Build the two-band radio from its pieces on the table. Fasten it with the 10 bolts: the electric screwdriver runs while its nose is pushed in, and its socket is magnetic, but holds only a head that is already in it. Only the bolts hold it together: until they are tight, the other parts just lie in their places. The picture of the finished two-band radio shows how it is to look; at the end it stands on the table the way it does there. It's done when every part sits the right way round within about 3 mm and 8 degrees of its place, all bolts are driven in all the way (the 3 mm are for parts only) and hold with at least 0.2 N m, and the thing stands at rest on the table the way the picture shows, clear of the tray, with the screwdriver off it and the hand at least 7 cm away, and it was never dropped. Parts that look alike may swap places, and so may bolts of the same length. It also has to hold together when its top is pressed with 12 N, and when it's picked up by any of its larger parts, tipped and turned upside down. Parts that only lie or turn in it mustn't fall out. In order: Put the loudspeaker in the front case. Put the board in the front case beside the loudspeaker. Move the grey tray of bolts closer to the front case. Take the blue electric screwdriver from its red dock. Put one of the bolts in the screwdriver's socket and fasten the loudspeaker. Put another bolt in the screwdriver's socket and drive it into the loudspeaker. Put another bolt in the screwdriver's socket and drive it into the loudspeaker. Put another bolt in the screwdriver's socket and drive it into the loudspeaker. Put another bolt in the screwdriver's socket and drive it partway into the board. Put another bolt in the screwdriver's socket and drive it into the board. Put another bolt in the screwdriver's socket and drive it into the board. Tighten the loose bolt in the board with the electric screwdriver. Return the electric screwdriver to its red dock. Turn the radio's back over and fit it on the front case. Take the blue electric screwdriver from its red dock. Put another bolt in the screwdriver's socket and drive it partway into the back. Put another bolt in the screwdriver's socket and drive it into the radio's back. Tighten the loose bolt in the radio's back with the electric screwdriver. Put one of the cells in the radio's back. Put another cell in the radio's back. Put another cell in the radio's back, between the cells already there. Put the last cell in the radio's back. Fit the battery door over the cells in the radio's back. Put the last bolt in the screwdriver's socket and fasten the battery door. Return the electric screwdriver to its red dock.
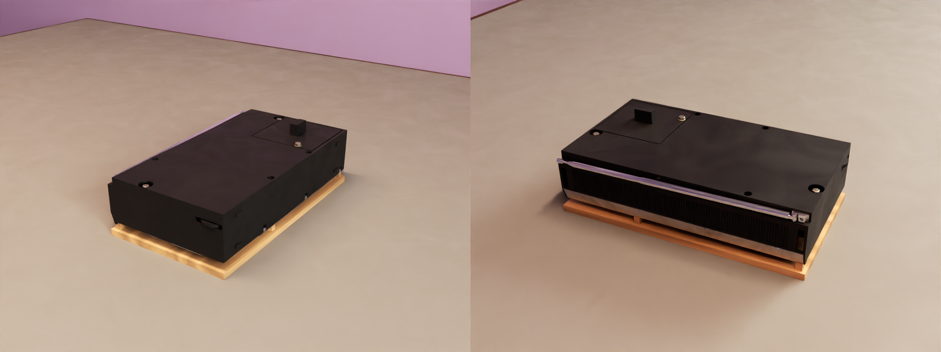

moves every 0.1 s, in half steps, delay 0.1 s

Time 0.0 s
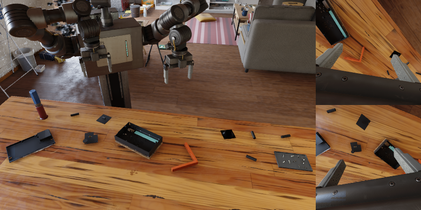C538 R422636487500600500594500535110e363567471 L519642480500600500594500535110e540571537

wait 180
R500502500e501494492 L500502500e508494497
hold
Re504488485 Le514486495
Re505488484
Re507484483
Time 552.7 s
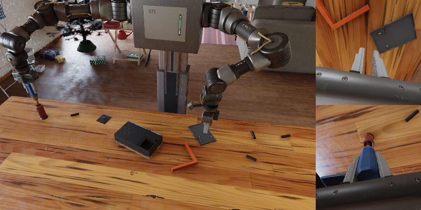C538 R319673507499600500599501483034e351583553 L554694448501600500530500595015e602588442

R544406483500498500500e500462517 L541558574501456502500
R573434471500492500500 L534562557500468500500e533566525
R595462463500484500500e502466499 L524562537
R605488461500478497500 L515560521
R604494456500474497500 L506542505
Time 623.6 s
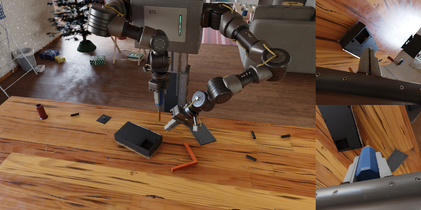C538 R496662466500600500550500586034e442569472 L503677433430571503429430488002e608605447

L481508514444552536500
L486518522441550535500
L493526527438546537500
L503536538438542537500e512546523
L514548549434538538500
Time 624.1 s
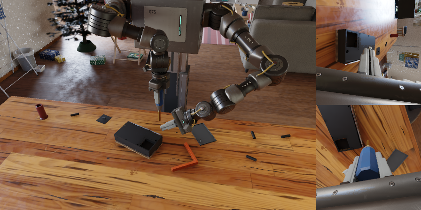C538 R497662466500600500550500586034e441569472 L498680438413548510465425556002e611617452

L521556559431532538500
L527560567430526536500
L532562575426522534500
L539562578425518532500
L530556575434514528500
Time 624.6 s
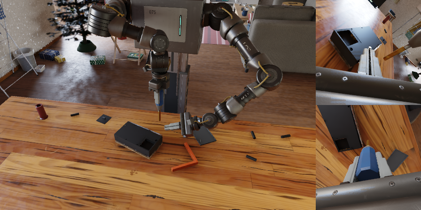C538 R497662466500600500550500586034e441569472 L504693451405528511499461592002e615629460

L503540562449508522500e488548528
L473520544468504514500
L448504528
L443494514
L451490508
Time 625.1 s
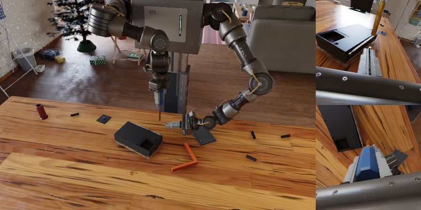C538 R497662466500600500550500586034e441569472 L503702465402516510510500600002e612640466

L471492504
L487496502
L497498500
hold
hold
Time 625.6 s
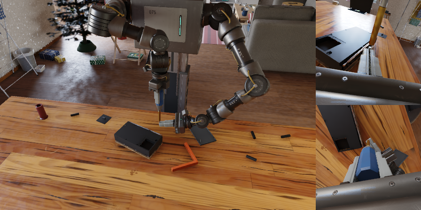C538 R497662466500600500550500586034e441569472 L496700466402516510510499600002e608641465

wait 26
R500502500
R499506498
R500508500
R500504500
R500502500
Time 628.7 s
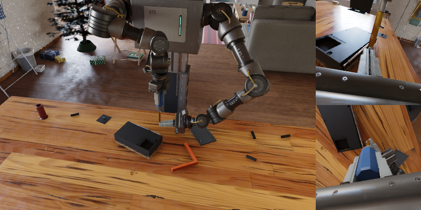C538 R497664466500600500550500586034e442570472 L496700466402516510510499600002e608641465

hold
R500498500500494500500
R502498499500484500500
R503500500500478500500e506490501
R502500503500476500500
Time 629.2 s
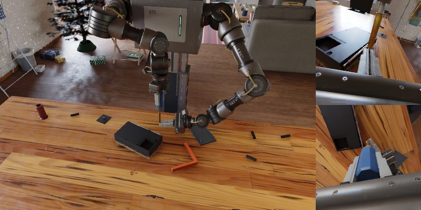C538 R497664465500600500544500590034e442570472 L496700466402516510510499600002e608641465

R501500504499474498500
R498500504499474498500
R498500501500474500500
R499500498500476500500
R500500500500476500500 L500498500498500501500
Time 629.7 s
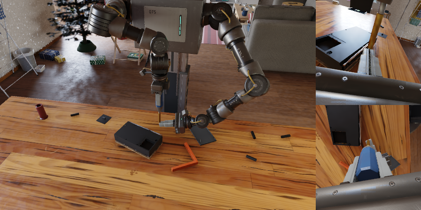C538 R497664466500600500524500597034e442568472 L496700466402517509510499600002e608641465

R500498500500476500500
R501500502500474500500
R500500503500474500500
R500500503500474500500
R498500501500476500500
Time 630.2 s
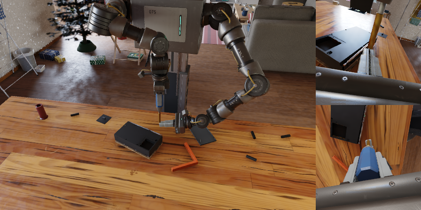C538 R497664466500600500500500600034e443567472 L496700466402516509510500600002e608641465

R498498501500476500500
R500498500500478500500e504490502
R500498500500486500500
R500498500500494500500
hold
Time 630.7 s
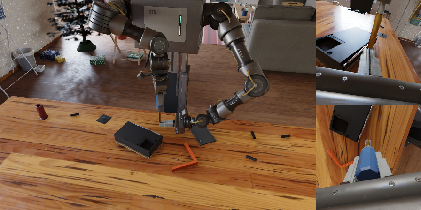C538 R497664466500600500486500599034e443566473 L496700466402516509509500600002e608641465

hold
hold
R500498500498496501500
R501500502498488501500
R501500502498480501500
R500500503500476500500
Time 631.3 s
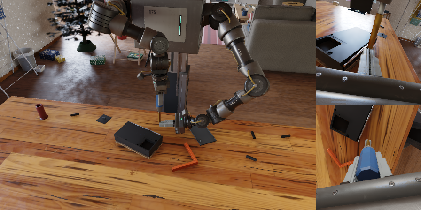C538 R497664466500600500480500598034e444566473 L496700466402516509509500600002e608641465

R498498501500476500500
R498498501500474500500 L498498501
R499500498500474500500
R500500500500474500500
R500500500499476498500
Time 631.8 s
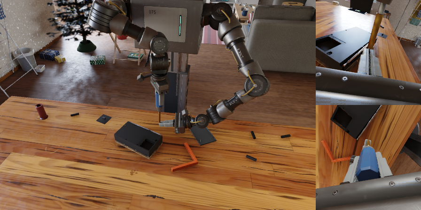C538 R496664466500600500459500591034e444565473 L496700466402516509509500600002e608641465

R501496502497476500500
R501496502499476498500e507488503
R501498502500474500500
R500498500499476498500
R500496500499478498500
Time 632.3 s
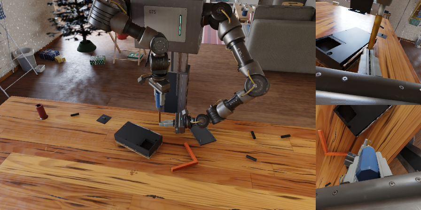C538 R497664466500600500443500582034e445563473 L496700466402516509509500600001e608641465

R500496500499482498500
R500496500500488500500
hold
hold
hold
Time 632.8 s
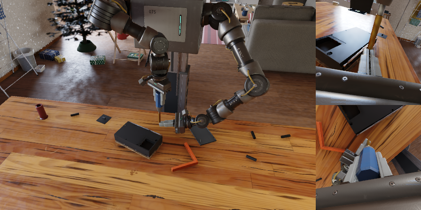C538 R496664466500600500432500573034e445562473 L496700466402516509509500600001e607641465

hold
hold
hold
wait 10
L500502500500500500514
L500502500500500500508
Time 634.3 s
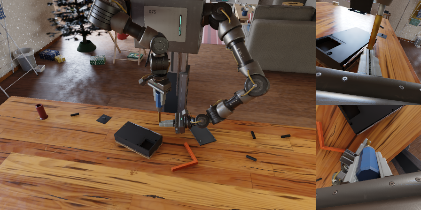C538 R496664466500600500432500574034e445562473 L496700466402516509510500600002e607641465

hold
L498498501
hold
hold
hold
hold
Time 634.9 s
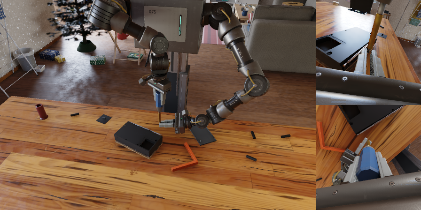C538 R497664466500600500432500574034e445562473 L496700466402516509510500600009e607641465

L507498500
L519498499
R498496494 L539492499
R497496482 L564484500
R492494459 L541482505501492492500
R488492432 L473486510504476478500
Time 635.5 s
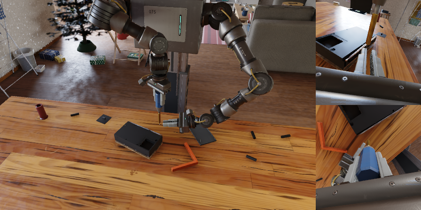C538 R496664465500600500432500574034e445562473 L503699466402516509509500600009e613638466

R482494414 L412488515505466469496
R479502416 L392490514504462465500e433532482
R483516433 L397494515504462468500
R491532457 L406494517503464470500
R499538481e513528493 L426496514502470476500
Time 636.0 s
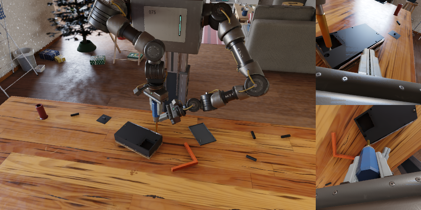C538 R492666445501600501432500574034e446566473 L484696469410541483480498598001e600645464

R502536496 L450498509501478482500
R501524502 L471500504500486490500
R500512503
hold
hold
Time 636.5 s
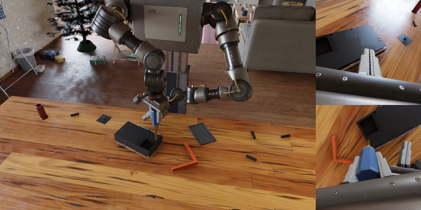C538 R492673444500600500432500574034e447570472 L474696471418550471467500594001e590649465

hold
hold
hold
hold
hold
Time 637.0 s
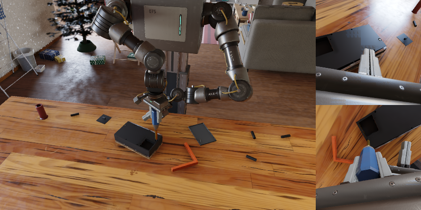C538 R492673444500600500432500574034e447570472 L475696471418550471467500594001e591649465

hold
hold
hold
hold
hold
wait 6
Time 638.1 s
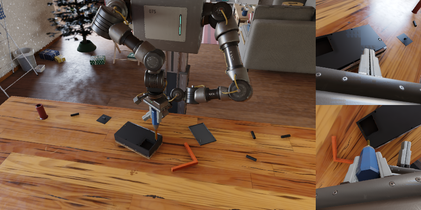C538 R492673444500600500432500574034e447570472 L475696471418550471467500594001e591649465

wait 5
R500498500
hold
R499498498
R499500498
hold
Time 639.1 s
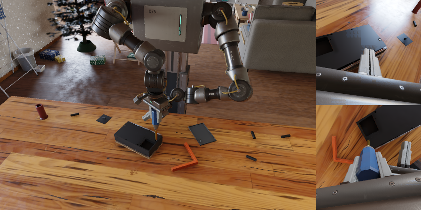C538 R492673444500600500432500574034e447570472 L475696471418550471467500594001e591649465

R501500502
hold
R500500503
hold
R497498500
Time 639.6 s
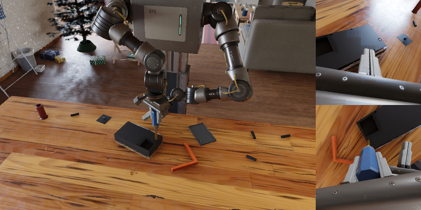C538 R492673444500600500432500574034e447571472 L475696471418550471467500594001e591649465

hold
R502496499
R501498502
R500498503
hold
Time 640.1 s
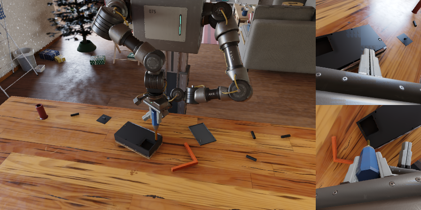C538 R492673444500600500432500574034e447571472 L475696471418550471467500594001e591649465

R499498498
hold
hold
R501498502
hold
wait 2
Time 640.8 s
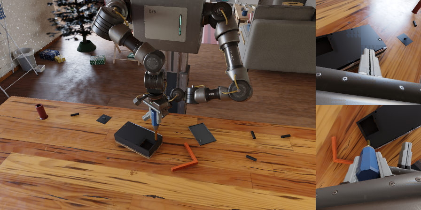C538 R492674444500600500432500574034e447571472 L475696471418550471467500594001e591649465

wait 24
R501500502
R500504503
hold
hold
R501498502
R501500502
hold
